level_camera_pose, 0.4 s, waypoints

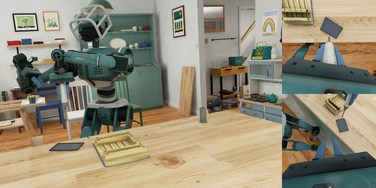R -587 143 1436, 59 77 -24, -20 -15 -97, 24. L -406 190 1255, 0 100 0, -99 0 -14, 30. Base. Camera 447, -1 16 99, 100 8 0
R353536609559577476480485403024 L398548564500600500401500486030 B500500500

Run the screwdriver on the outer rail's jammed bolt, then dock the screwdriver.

L398547564500600500401500486000 B519474601
